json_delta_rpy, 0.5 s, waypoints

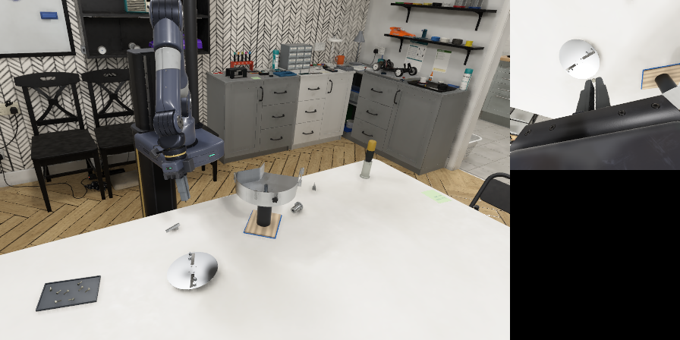R 440 -198 211, 28 3 -96, -58 80 -15, 6. Base. Camera 1225 -650 776, -65 61 -46, 66 75 5

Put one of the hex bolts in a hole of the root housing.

{"arm": {"position": {"x": 32.4, "y": 177.6, "z": 33.2}, "rotation": {"roll": -12.0, "pitch": 22.0, "yaw": 10.7}, "grip": 0.00}, "base": {"forward": 0.0, "left": -0.2, "turn_left": 0.0}}
